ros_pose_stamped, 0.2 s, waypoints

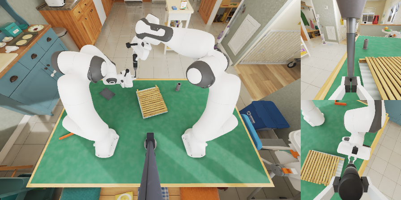R 596 117 1143, -25 50 -83, 87 49 3, 36. L 587 152 916, 26 -96 -14, -96 -26 0, 2. Head 0 60. Camera -93 0 1656, 50 0 -87, 0 -100 0
right_pose: {position: {x: 0.5964, y: 0.1173, z: 1.1434}, orientation: {x: -0.476, y: -0.829, z: -0.161, w: 0.245}}
right_gripper: {position: 0.0362}
left_pose: {position: {x: 0.5871, y: 0.1523, z: 0.9160}, orientation: {x: 0.601, y: -0.458, z: 0.520, w: 0.399}}
left_gripper: {position: 0.0016}
head: {pan: -0.001, tilt: 1.048}

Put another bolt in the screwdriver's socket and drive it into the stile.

right_pose: {position: {x: 0.5965, y: 0.1184, z: 1.1379}, orientation: {x: -0.476, y: -0.829, z: -0.160, w: 0.245}}
right_gripper: {position: 0.0263}
left_pose: {position: {x: 0.5875, y: 0.1518, z: 0.9178}, orientation: {x: 0.599, y: -0.458, z: 0.521, w: 0.399}}
left_gripper: {position: 0.0000}
head: {pan: -0.002, tilt: 1.049}
